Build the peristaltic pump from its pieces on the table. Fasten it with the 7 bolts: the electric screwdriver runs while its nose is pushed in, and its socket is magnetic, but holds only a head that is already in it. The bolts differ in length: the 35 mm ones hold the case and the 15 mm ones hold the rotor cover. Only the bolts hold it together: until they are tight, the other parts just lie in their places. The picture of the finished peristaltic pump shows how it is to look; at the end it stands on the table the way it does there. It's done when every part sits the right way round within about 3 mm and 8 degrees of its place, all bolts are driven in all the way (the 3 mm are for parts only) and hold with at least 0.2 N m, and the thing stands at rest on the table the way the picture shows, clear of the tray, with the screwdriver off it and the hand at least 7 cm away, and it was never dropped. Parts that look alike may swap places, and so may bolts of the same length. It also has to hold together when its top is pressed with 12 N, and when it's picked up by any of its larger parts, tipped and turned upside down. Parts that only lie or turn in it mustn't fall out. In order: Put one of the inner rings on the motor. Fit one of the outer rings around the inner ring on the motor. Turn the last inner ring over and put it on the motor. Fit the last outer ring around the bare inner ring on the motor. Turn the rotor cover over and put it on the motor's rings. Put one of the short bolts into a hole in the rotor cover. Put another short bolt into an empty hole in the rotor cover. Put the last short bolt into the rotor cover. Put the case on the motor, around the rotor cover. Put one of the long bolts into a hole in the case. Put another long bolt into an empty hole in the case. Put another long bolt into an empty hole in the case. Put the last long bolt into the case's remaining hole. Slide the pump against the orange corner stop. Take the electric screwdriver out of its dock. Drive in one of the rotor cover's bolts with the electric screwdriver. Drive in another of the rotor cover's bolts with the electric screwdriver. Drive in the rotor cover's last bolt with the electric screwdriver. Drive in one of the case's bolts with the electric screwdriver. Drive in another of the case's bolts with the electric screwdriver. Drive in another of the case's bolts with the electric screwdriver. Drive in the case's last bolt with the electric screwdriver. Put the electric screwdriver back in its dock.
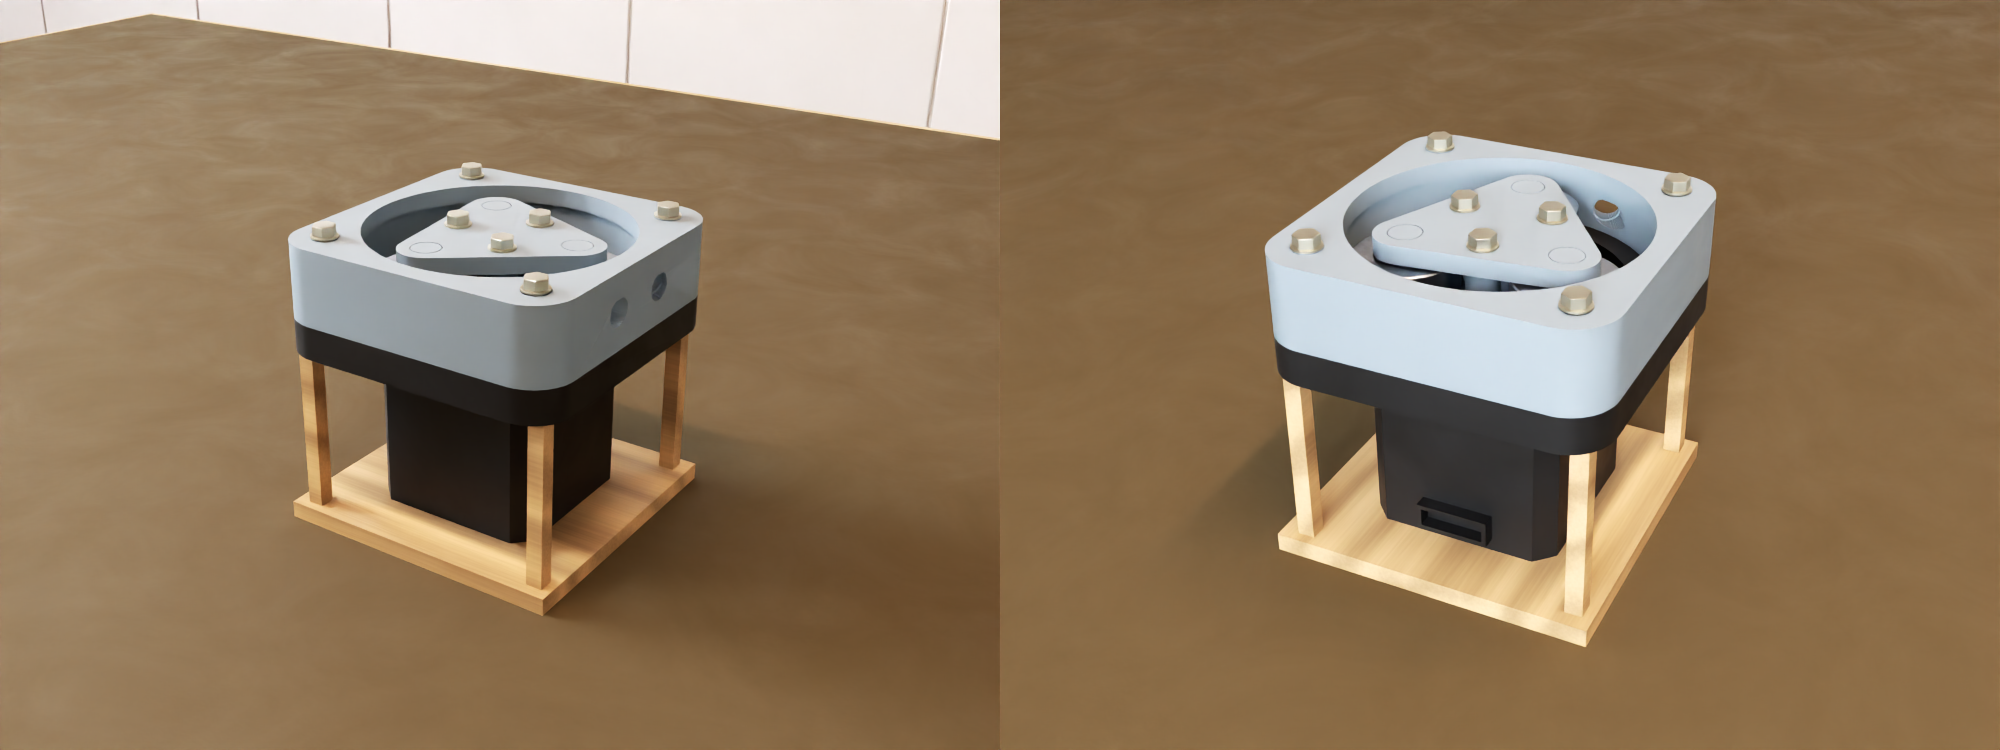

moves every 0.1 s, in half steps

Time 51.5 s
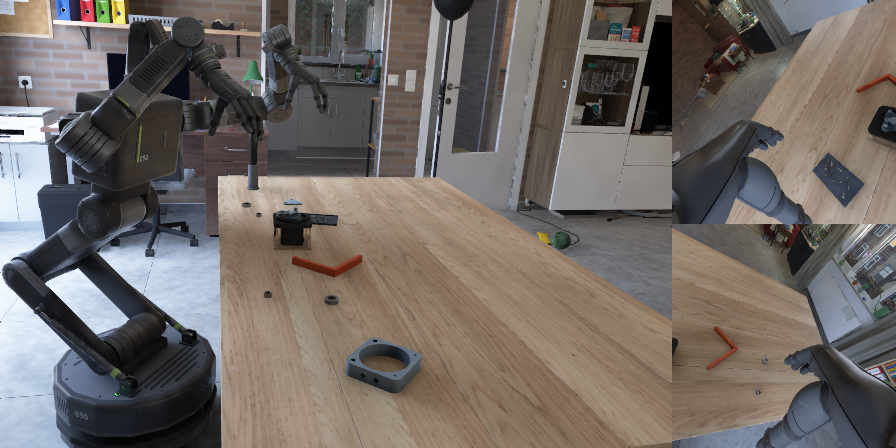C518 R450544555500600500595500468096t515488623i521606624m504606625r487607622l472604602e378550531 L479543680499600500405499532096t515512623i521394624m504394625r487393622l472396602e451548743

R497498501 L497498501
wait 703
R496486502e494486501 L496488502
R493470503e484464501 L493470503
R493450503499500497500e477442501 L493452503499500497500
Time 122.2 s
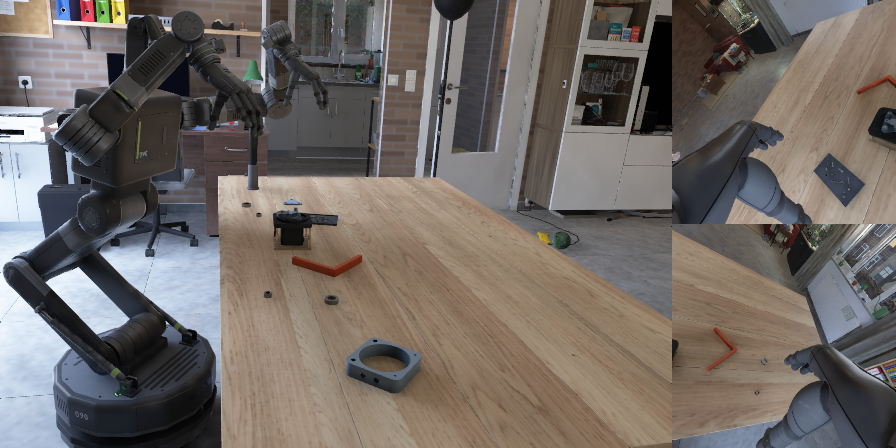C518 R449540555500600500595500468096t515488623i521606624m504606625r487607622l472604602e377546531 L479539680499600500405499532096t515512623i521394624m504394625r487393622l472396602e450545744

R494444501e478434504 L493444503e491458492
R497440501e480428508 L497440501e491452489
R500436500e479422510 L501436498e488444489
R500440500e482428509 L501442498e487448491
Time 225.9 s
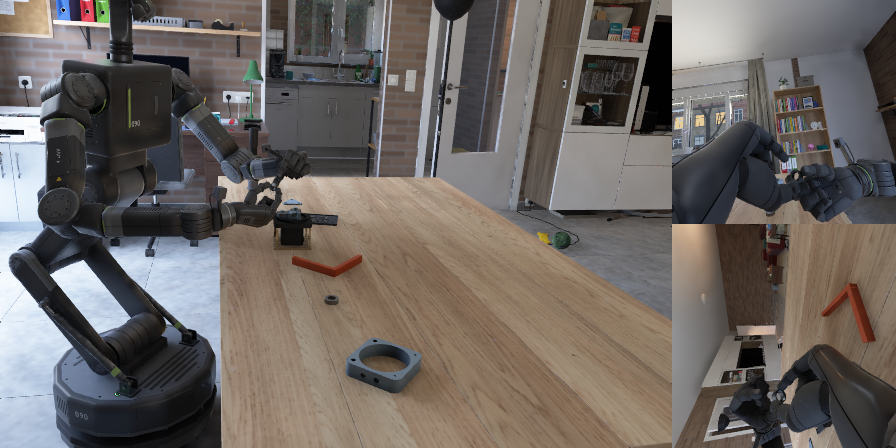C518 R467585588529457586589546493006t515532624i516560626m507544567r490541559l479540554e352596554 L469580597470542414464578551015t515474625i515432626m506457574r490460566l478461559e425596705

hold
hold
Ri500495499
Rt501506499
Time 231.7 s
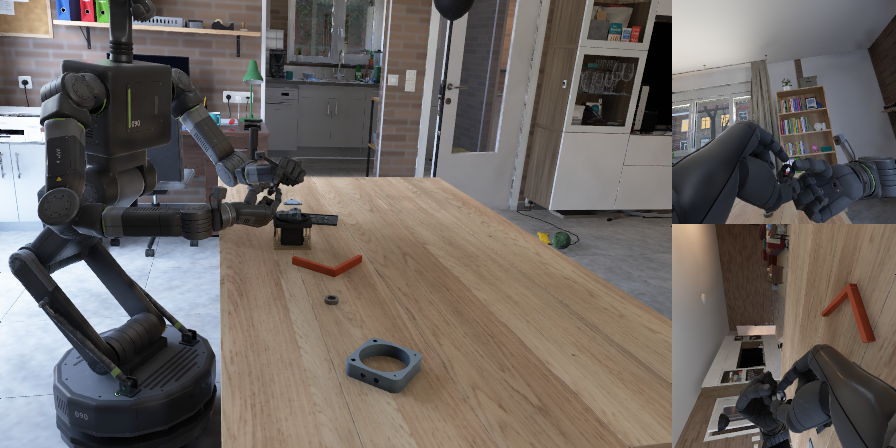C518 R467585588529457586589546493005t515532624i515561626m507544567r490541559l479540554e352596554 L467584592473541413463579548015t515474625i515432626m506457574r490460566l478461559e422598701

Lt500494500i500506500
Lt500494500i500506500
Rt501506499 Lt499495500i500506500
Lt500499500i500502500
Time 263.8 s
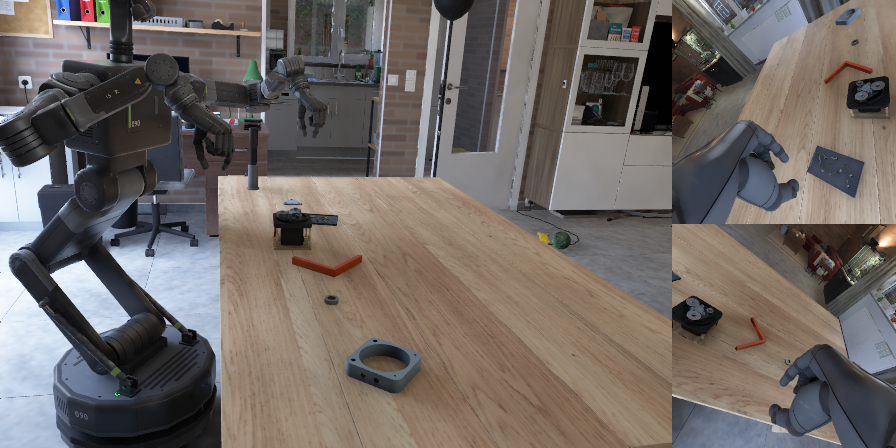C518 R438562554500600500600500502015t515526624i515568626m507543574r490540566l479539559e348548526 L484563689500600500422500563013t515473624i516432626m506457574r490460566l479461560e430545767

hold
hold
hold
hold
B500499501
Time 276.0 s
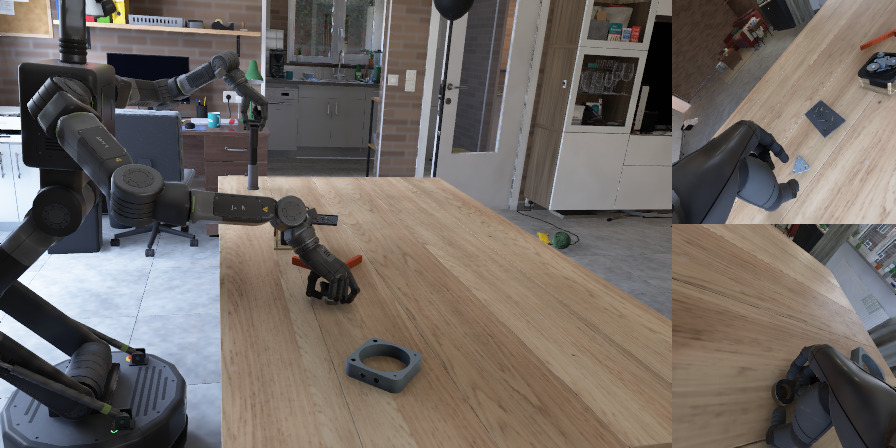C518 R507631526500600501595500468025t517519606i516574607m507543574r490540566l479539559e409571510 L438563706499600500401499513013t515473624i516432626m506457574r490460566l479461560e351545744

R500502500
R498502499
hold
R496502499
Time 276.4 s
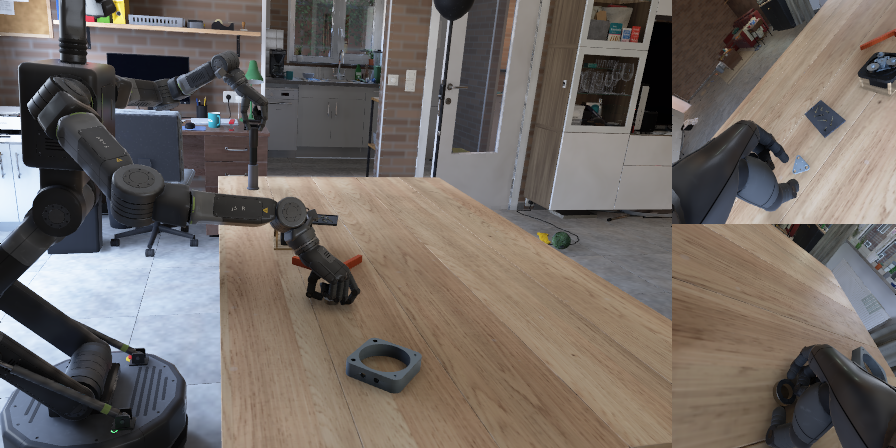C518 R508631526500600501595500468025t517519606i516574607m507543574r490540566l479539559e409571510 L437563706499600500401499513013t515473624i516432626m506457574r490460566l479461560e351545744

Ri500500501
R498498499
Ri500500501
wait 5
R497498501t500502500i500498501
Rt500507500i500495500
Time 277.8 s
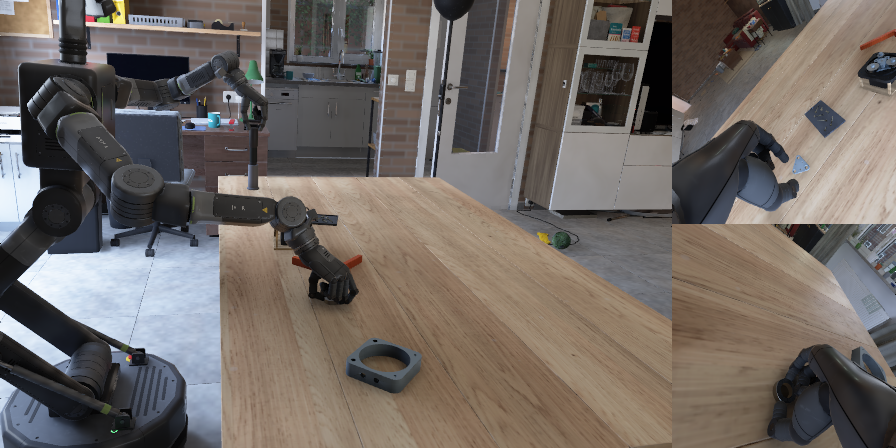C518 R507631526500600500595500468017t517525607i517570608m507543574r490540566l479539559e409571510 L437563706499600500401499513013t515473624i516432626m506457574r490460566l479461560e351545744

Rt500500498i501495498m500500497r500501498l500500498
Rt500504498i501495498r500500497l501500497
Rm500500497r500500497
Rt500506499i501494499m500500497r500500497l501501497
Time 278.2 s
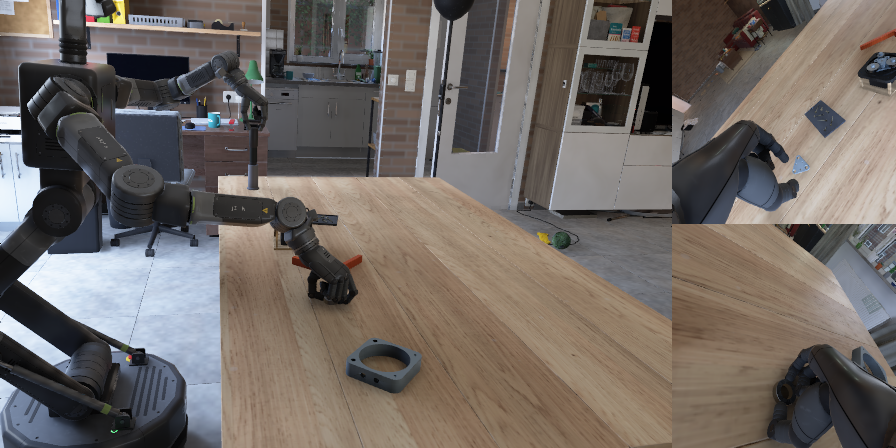C518 R507631526500600500595501468016t517525606i517568607m507543571r490540563l479539556e409571510 L438563706499600500401499513013t515473624i516432626m506457574r490460566l479461560e351545744

Rm500500497r500500497
Rm500500497r500500497l500500498
R498498499i501493498m500500497r500500497l500500498
Rm500500497l500500498
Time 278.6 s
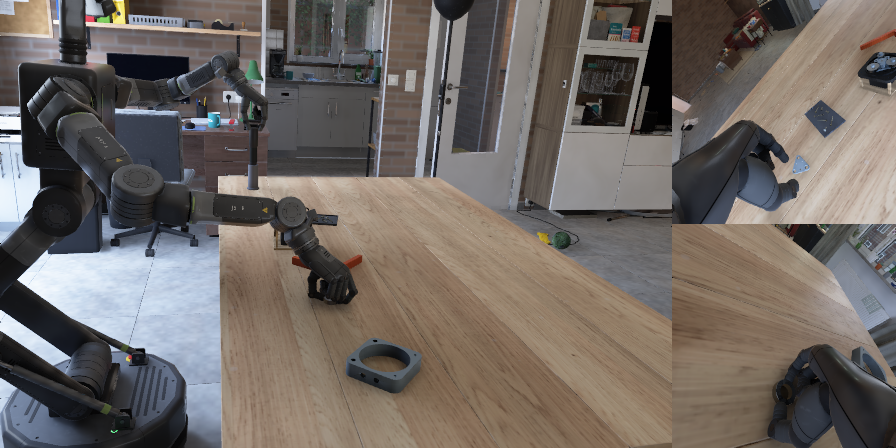C518 R507631526500600500595500468015t517525607i518567608m507544567r490540559l479540553e409571510 L437563706499600500401499513013t515473624i516432626m506457574r490460566l479461560e351545744

Rm500500497r500501497l500501498
Rm500500497
Rm500501498l500501499
Rr500501499l500501499
Rm500501499
Rt501506498r500501499
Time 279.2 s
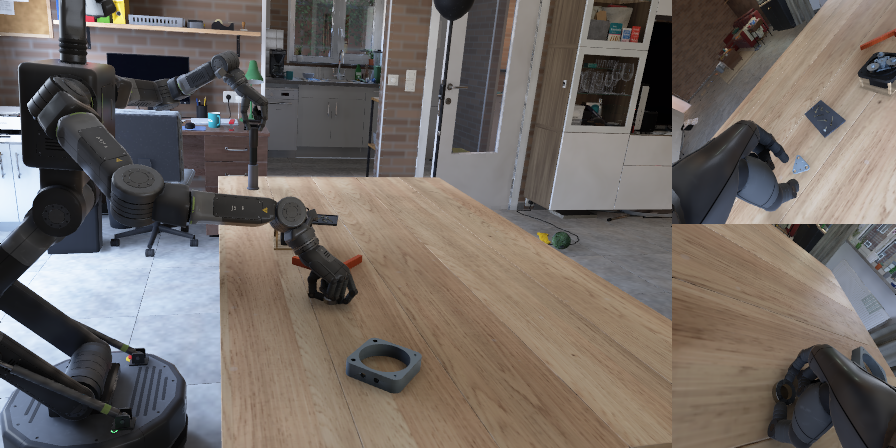C518 R507631526500600500595500468016t517525607i518567608m507544563r490542557l478541551e409571510 L437563706499600500401499513013t515473624i516432626m506457574r490460566l479461560e351545744

Rr499501499
hold
hold
Rr500501500
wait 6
R498496499
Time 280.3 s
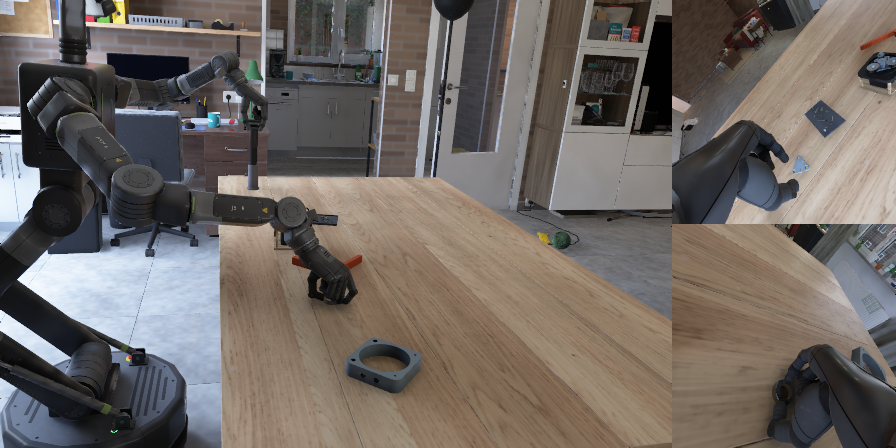C518 R507631526500600500595500468016t517525607i518567608m507545563r490543556l478542551e409571510 L437563706499600500401499513013t515473624i516432626m506457574r490460566l479461560e351545744

R500490500
R500482500
R501472503499498497500
R496460509499494497500
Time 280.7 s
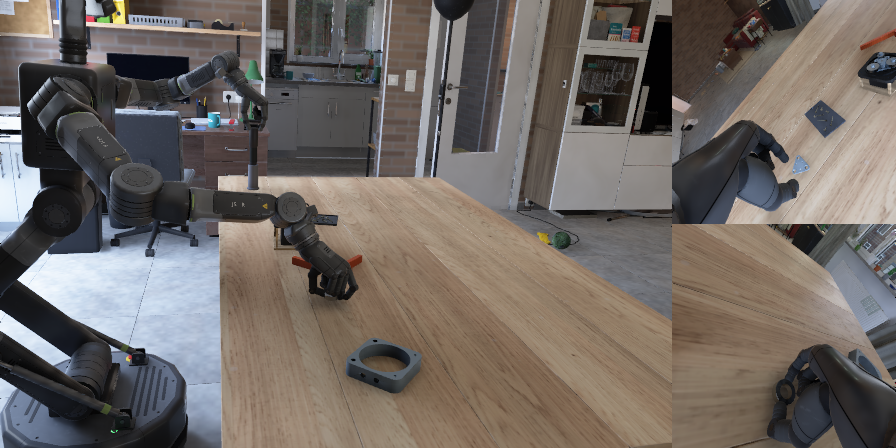C518 R508628526500600500595500469016t517525607i517567608m507545563r490543556l478542551e409570509 L438563706499600500401499513013t515473624i516432626m506457574r490460566l479461560e351545744

R492452522500490500500
R487446533502484501500
R485444546500476500500
R481444560500470500500
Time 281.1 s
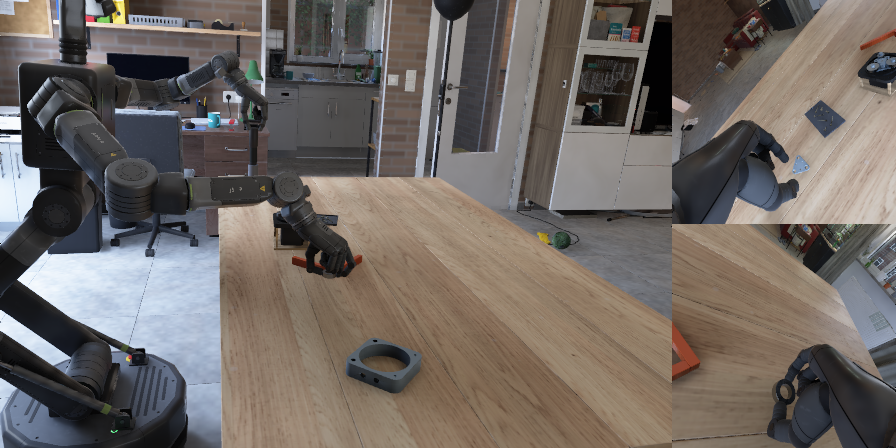C518 R506617534501600500598499482016t517525607i517567608m507545563r490543556l478542551e408567506 L438563706499600500401499513013t515473624i516432626m506457574r490460566l479461560e351545744

R478446567500466500500
R475450571500464500500
R475454575502462501500
R475458575502462501500
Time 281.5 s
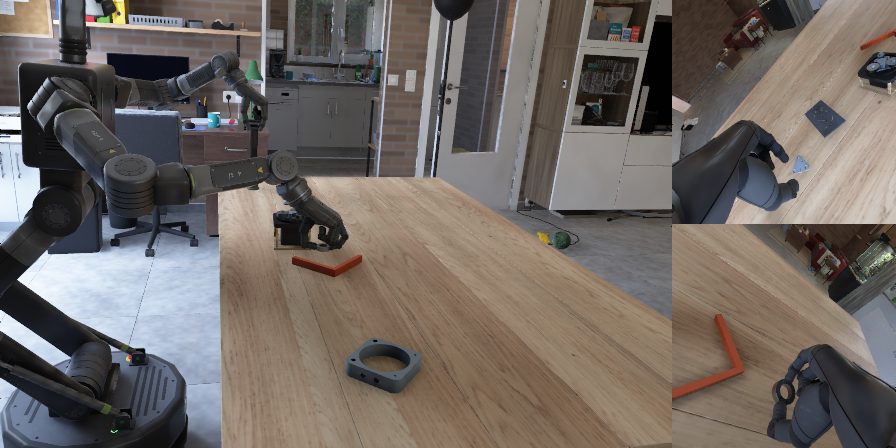C518 R501607549500600500600500508016t517525607i517567608m507545563r490543556l478542551e409565506 L437563706499600500401499513013t515473624i516432626m506457574r490460566l479461560e351545744

R476460573500460500500e513486506
R475462571500460500500
R477466569502462501500
R477470572502462501500
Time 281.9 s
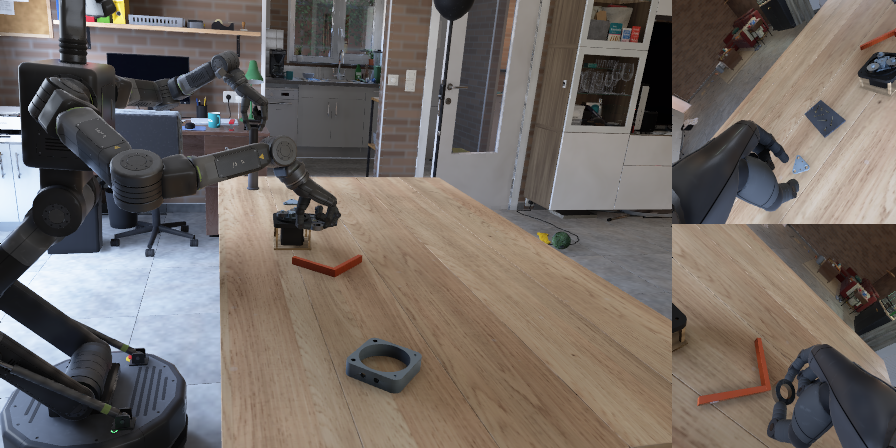C518 R497600564500600500594500535016t517525607i517567608m507545563r490543556l478542551e411563507 L437563706499600500401499513013t515473624i516432626m506457574r490460566l479461560e351545744

R477474572500462500500
R477478572500462500500t500505498
R477482572500464500500
R478484574500462500500
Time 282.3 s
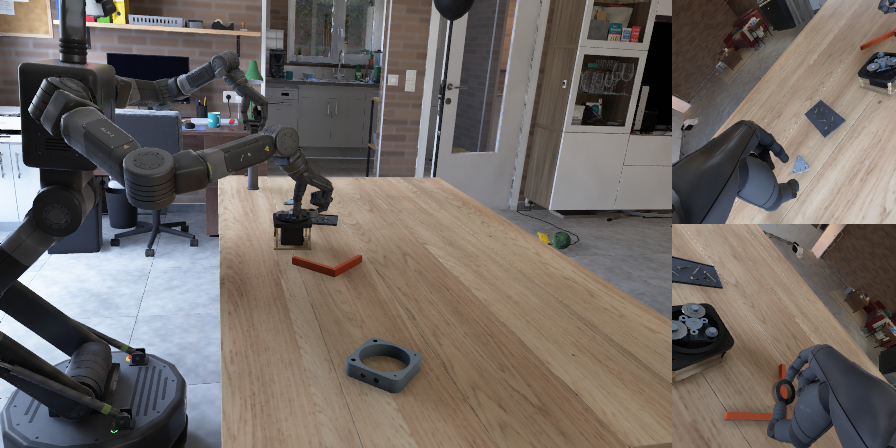C518 R493596580500600500581500559016t517525607i517567608m507545563r490543556l478542551e415563513 L438563706499600500401499513013t515473624i516432626m506457574r490460566l479461560e351545744

R476488573502462501500
R477492572502462501500
R477496572500464500500i501493497
R476498573500462500500
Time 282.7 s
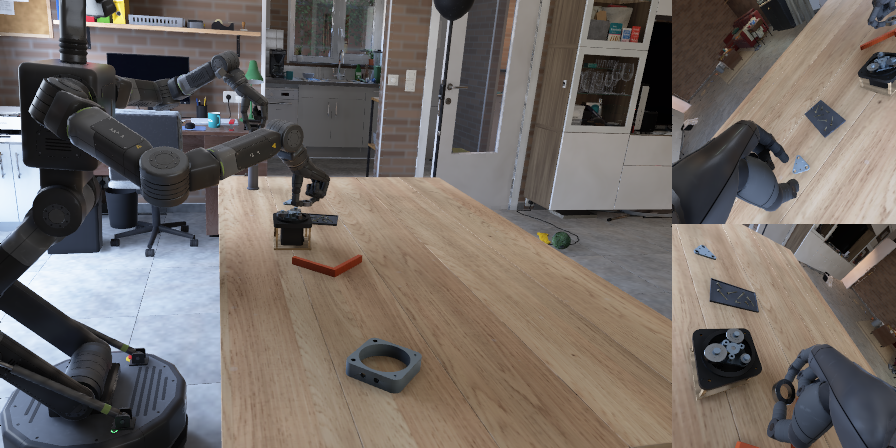C518 R489596595500600500562500579016t517525607i517567608m507545563r490543556l478542551e420563521 L438563706499600500401499513013t515473624i516432626m506457574r490460566l479461560e351545744

R475500568500464500500e520498541
R477506562502466501500
R480514554503472499500
R483522542501478498500
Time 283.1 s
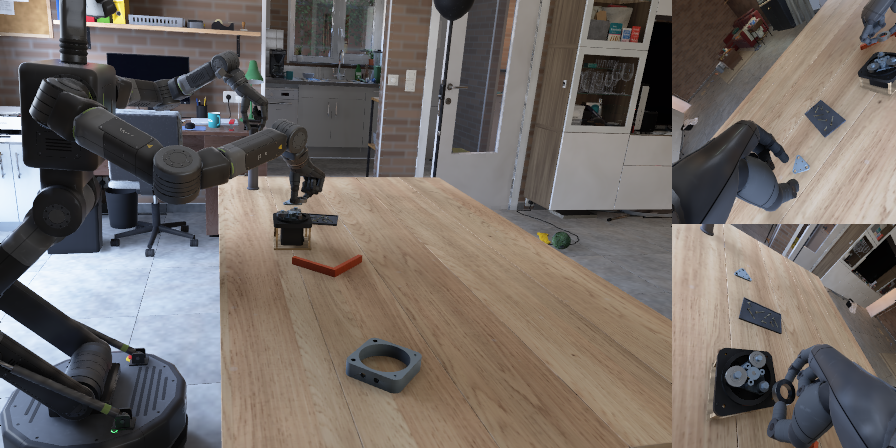C518 R485598608500600500543500590016t517525607i517567608m507545563r490543556l478542551e424564529 L437563706499600500401499513013t515473624i516432626m506457574r490460566l479461560e351545744

R487528530500484500500
R492528519500490500500
R495526507
R498520499
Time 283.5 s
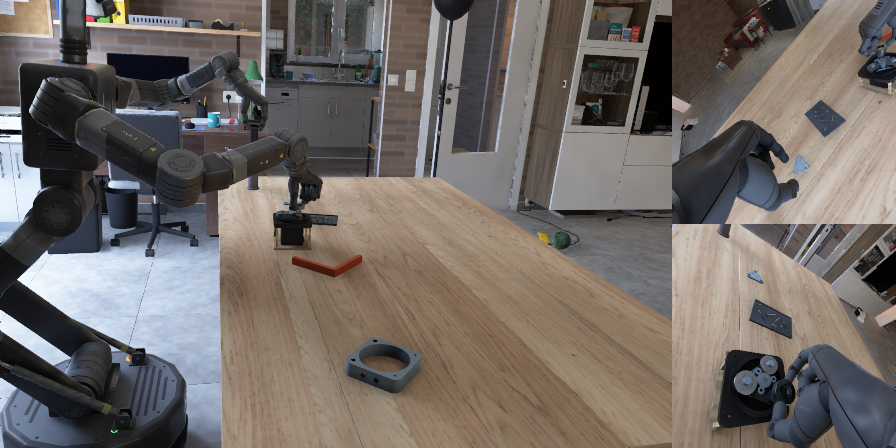C518 R483604612500600500537500593016t517525607i517567608m507545563r490543556l478542551e424567532 L437563706499600500401499513013t515473624i516432626m506457574r490460566l479461560e351545744

R499512497
R499504497
hold
hold
hold
hold
hold
hold
hold
hold
hold
hold
R498498499
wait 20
Rt499505498
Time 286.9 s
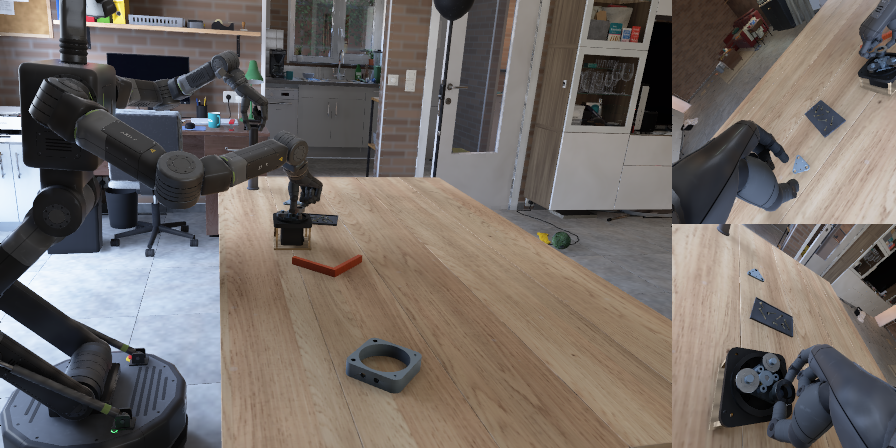C518 R484605612500600500537500593016t517525607i517567608m507545563r490543556l478542551e423568533 L437563706499600500401499513013t515473624i516432626m506457574r490460566l479461560e351545744

hold
hold
hold
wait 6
R498500499
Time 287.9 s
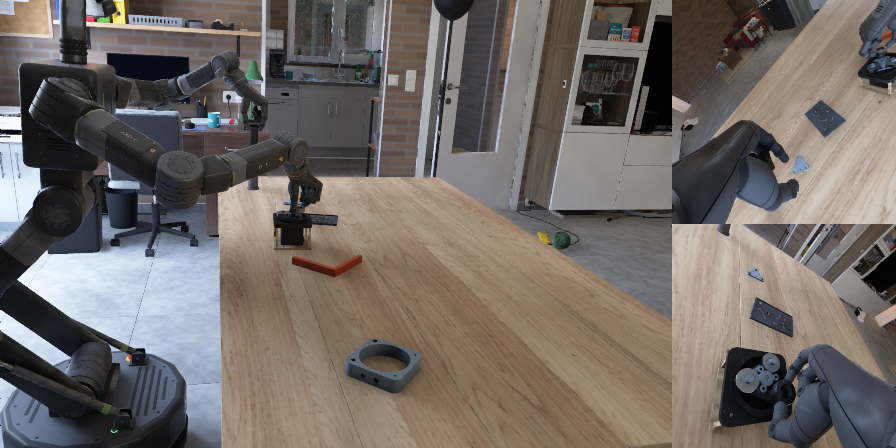C518 R484605612500600500537500593016t517525607i517567608m507545563r490543556l478542551e423568533 L437563706499600500401499513013t515473624i516432626m506457574r490460566l479461560e351545744

R498504499
R498506499499500502500
R498506499
R498504499t501505499
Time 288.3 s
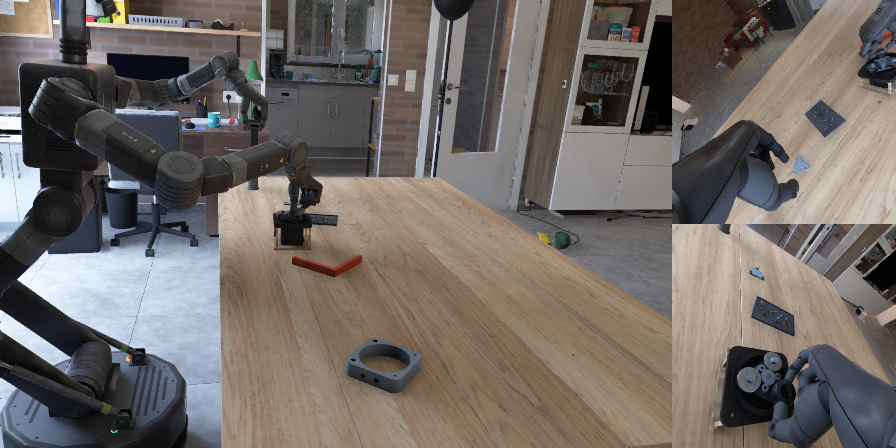C518 R484607612499600499537501593016t517525607i517567608m507545563r490543556l478542551e423568533 L437563706499600500401499513013t515473624i516432626m506457574r490460566l479461560e351545744

R498504499
R500504500
R500504500t500505498
R498502499
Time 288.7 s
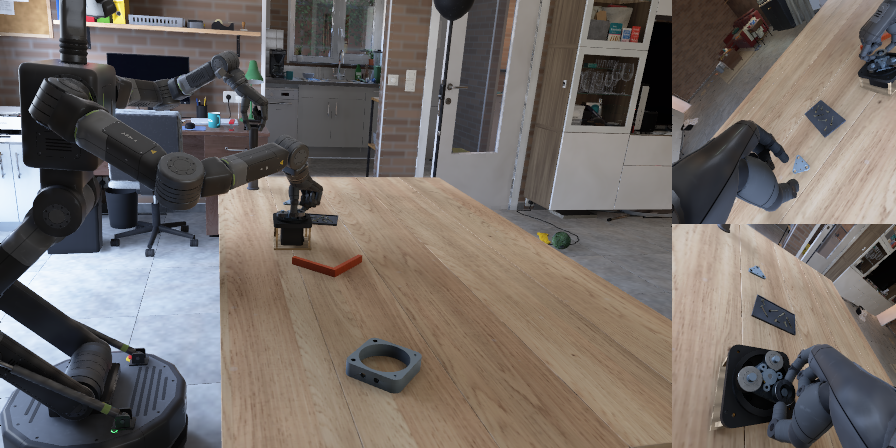C518 R484608612499600499537501593016t517525607i517567607m507545563r490543556l478542551e423569533 L437563706499600500401499513013t515473624i516432626m506457574r490460566l479461560e351545744

R497502498
R498502499
R498498499
hold
hold
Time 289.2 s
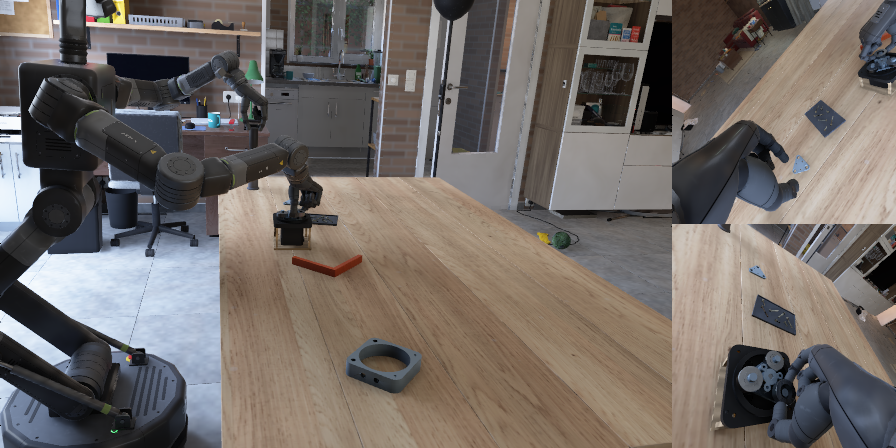C518 R484608612499600499537501593016t517525607i517567607m507545563r490543556l478542551e423569534 L437563706499600500401499513013t515473624i516432626m506457574r490460566l479461560e351545744

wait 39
R498500499
hold
R497500501
hold
R497500498
Rt501505498
hold
R499502497
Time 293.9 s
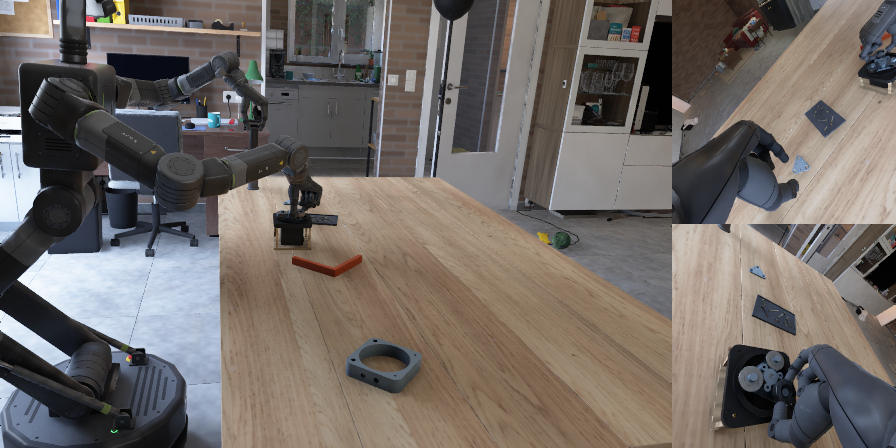C518 R484608612499600499537501593016t517525607i517567607m507545563r490543556l478542551e423569533 L438563706499600500401499513013t515473624i516432626m506457574r490460566l479461560e351545744

R499500497
hold
R498500499
hold
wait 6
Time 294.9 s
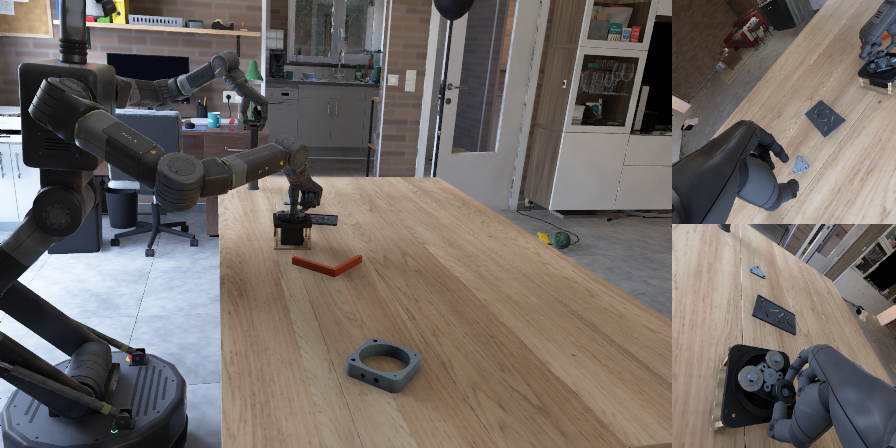C518 R484608612499600499537501593016t517525606i517567607m507545563r490543556l478542551e423569533 L437563706499600500401499513013t515473624i516432626m506457574r490460566l479461560e351545744

Re485540521
hold
hold
hold
R498500499
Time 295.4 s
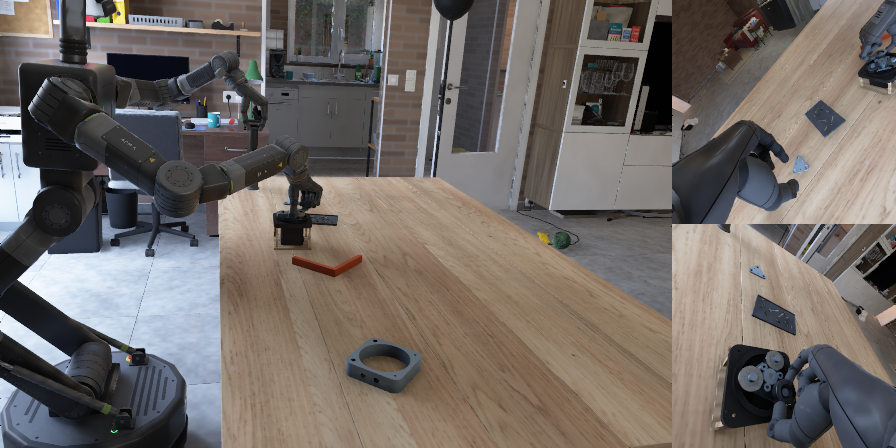C518 R484608612499600500537501593016t518525606i517567607m507545563r490543556l478542551e422574536 L437563706499600500401499513013t515473624i516432626m506457574r490460566l479461560e351545744

hold
hold
hold
hold
hold
Rt500505499
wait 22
R498500499503500499500
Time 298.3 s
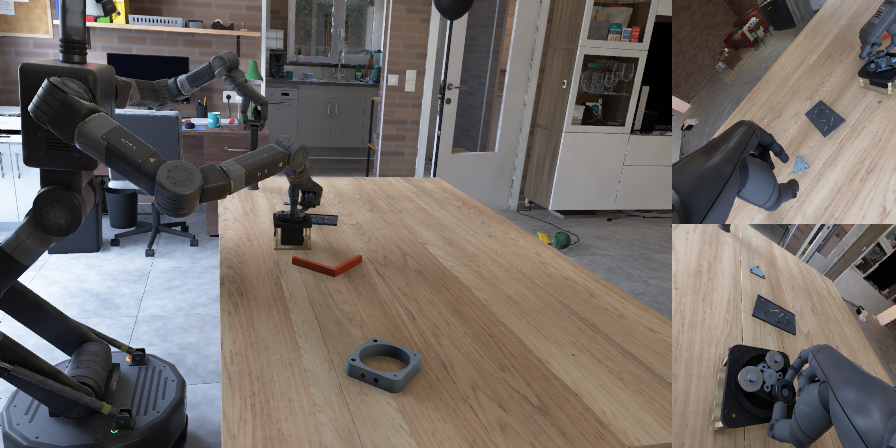C518 R484608612499600499537501593016t517525607i517567607m507545563r490543556l478542551e422574536 L437563706499600500401499513013t515473624i516432626m506457574r490460566l479461560e351545744

hold
R498500499501500498500
hold
hold
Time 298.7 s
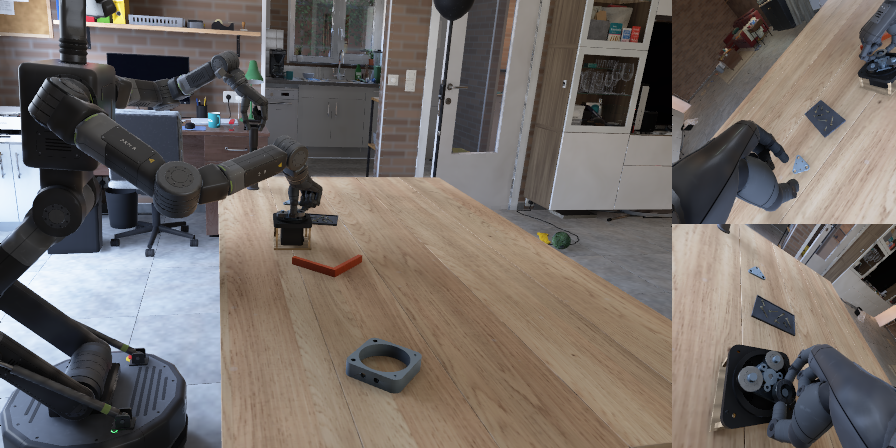C518 R484608612500600500537500593016t517525607i517567607m507545563r490543556l478542551e421574536 L437563706499600500401499513013t515473624i516432626m506457574r490460566l479461560e351545744

hold
R497500498
hold
Rt500505498
R498500496
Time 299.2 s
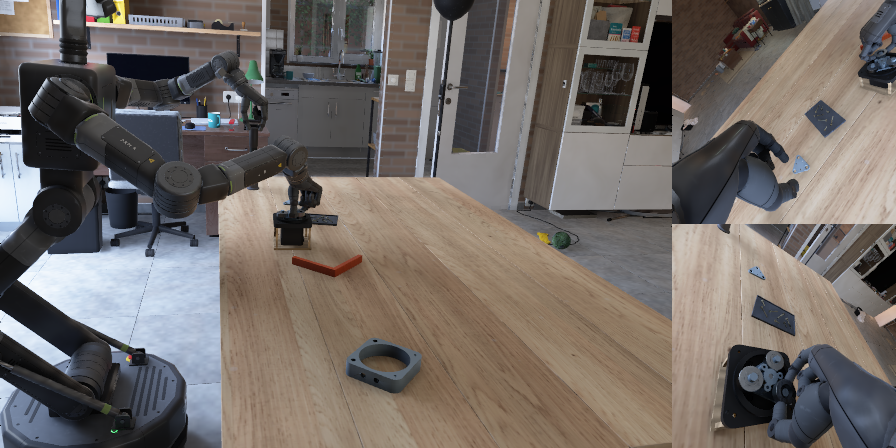C518 R484608612500600500537500593016t517525607i517567607m507545563r490543556l478542551e421574536 L437563706499600500401499513013t515473624i516432626m506457574r490460566l479461560e351545744

R499500497
hold
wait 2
R498500499
hold
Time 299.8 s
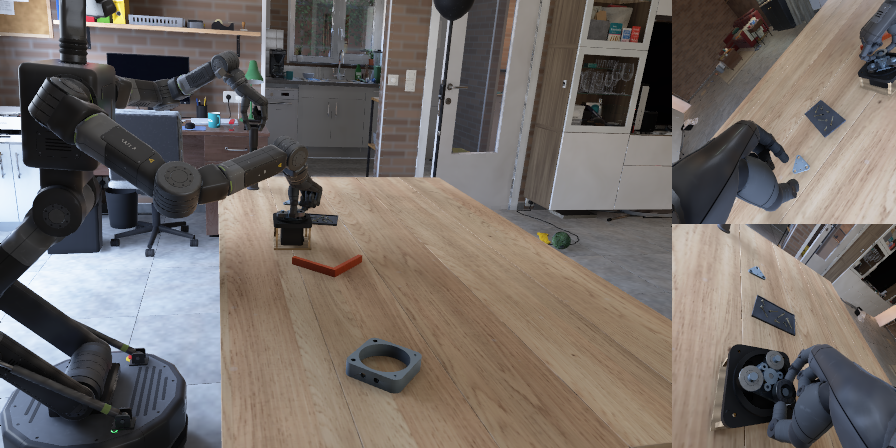C518 R484608612500600500537500593016t517525607i517567607m507545563r490543556l478542551e421574536 L437563706499600500401499513013t515473624i516432626m506457574r490460566l479461560e351545744

hold
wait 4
Re490524518
hold
hold
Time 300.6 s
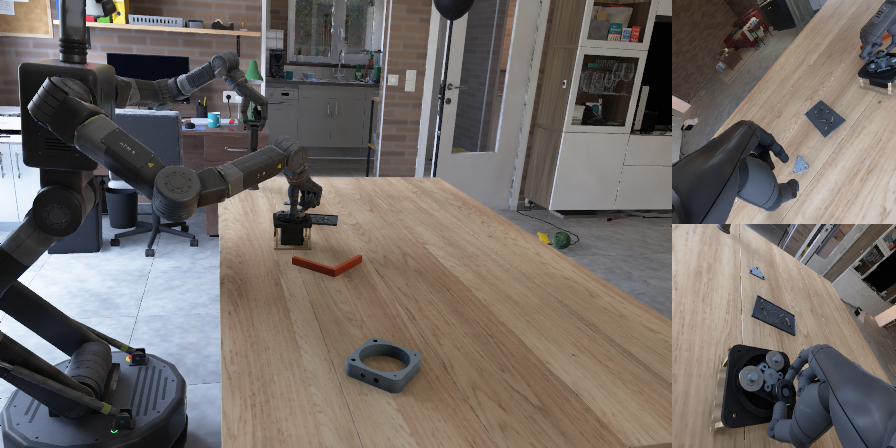C518 R484608612500600501537500593016t517525606i517567607m507545563r490543556l478542551e420577538 L437563706499600500401499513013t515473624i516432626m506457574r490460566l479461560e351545744

hold
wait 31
R498498499
R498496499
hold
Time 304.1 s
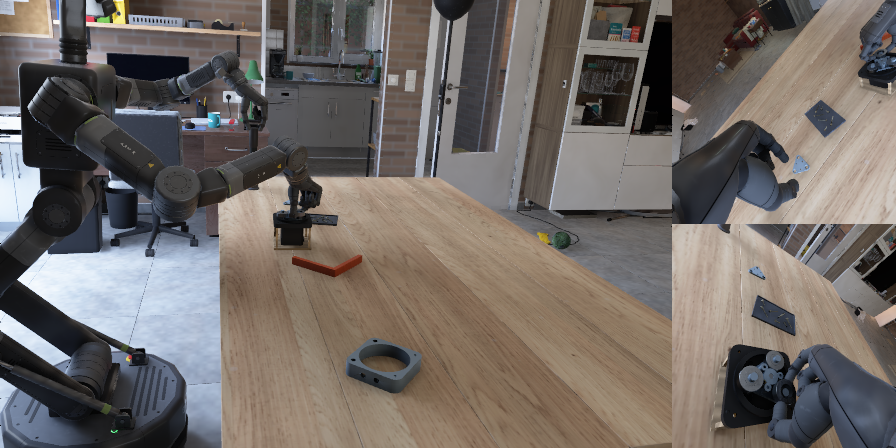C518 R484608612500600500537500593016t517525607i517567607m507545563r490543556l478542551e420577538 L438563706499600500401499513013t515473624i516432626m506457574r490460566l479461560e351545744

R500494500
hold
hold
R499498497
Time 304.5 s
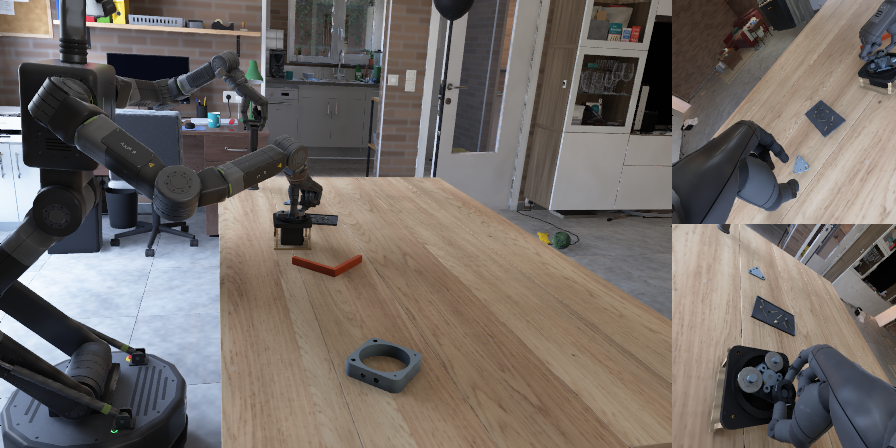C518 R484608612500600500537500593016t517525607i517567607m507545563r490543556l478542551e420577538 L437563706499600500401499513013t515473624i516432626m506457574r490460566l479461560e351545744

R499500497
R499502497
hold
R497502498
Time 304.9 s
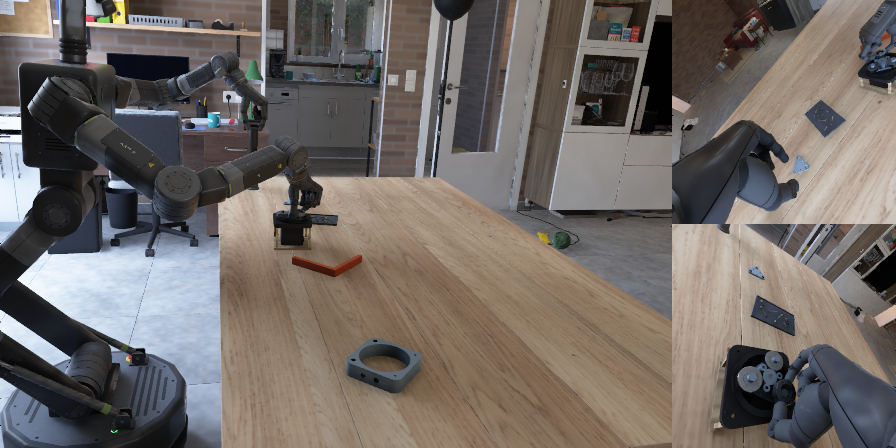C518 R484608612500600500537500593016t517525606i517567607m507545563r490543556l478542551e420577538 L437563706499600500401499513013t515473624i516432626m506457574r490460566l479461560e351545744

hold
R501500496t500505499
R499498494
R497496493
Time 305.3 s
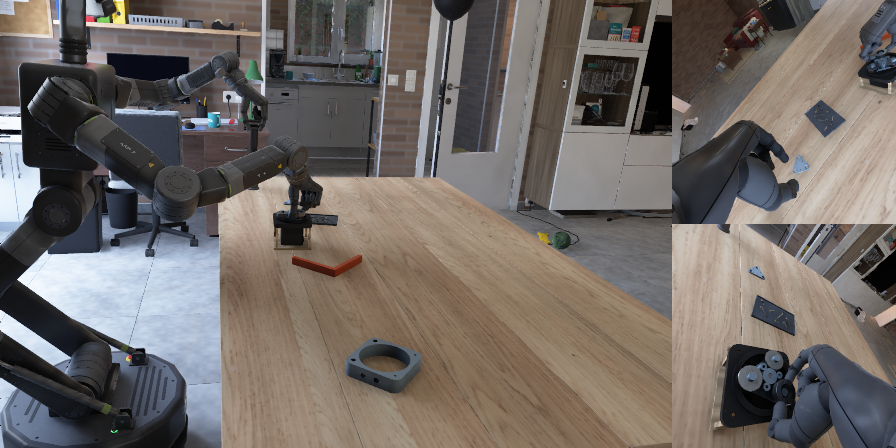C518 R484608612500600500537500593016t517525607i517567607m507545563r490543556l478542551e420577538 L437563706499600500401499513013t515473624i516432626m506457574r490460566l479461560e351545744

R496494495
R497494498
R498496499
R498500499
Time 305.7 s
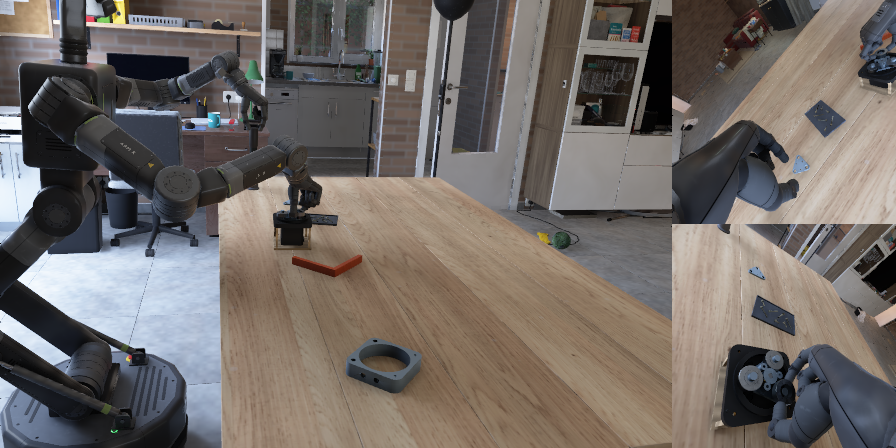C518 R484608612500600500537500593016t517525607i517567607m507545563r490543556l478542551e420577538 L437563706499600500401499513013t515473624i516432626m506457574r490460566l479461560e351545744

hold
R498502499
hold
R498502499
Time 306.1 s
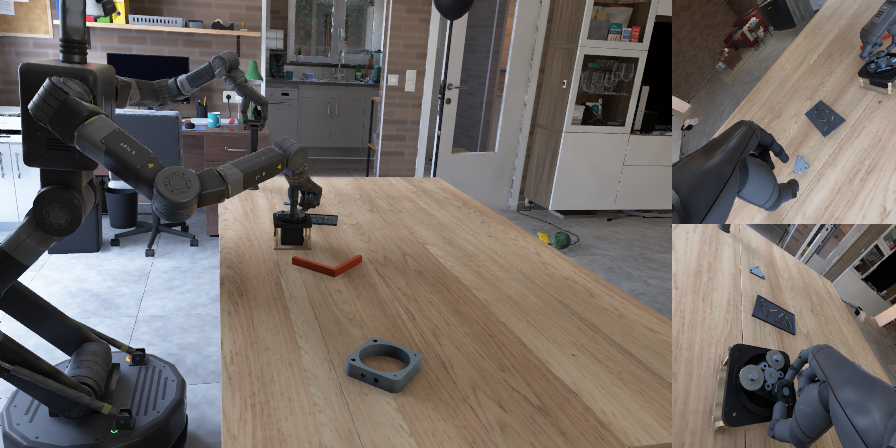C518 R484609612500600500537500593016t517525607i517567607m507545563r490543556l478542551e420577538 L437563706499600500401499513013t515473624i516432626m506457574r490460566l479461560e351545744

hold
R498500499
R498500499
hold
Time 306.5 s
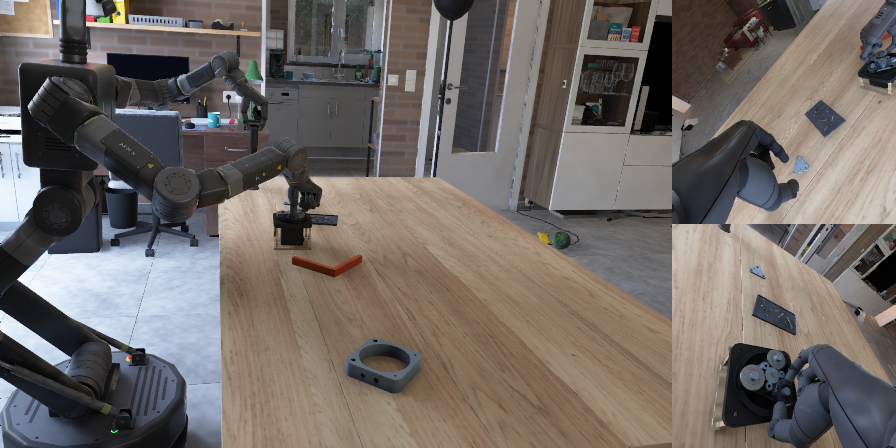C518 R484609612500600500537500593016t517525607i517567607m507545563r490543556l478542551e420577538 L437563706499600500401499513013t515473624i516432626m506457574r490460566l479461560e351545744

R499500497
R499502497
hold
R497500498
